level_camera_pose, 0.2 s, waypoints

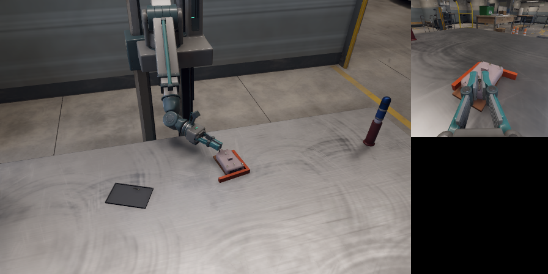R 57 820 997, 81 12 -57, -57 -5 -82, 6. Base. Camera 888, 1 62 79, 100 -1 0
R514705499581512443443495418006 B500500500

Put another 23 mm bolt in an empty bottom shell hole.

R514705499581512443443495418000
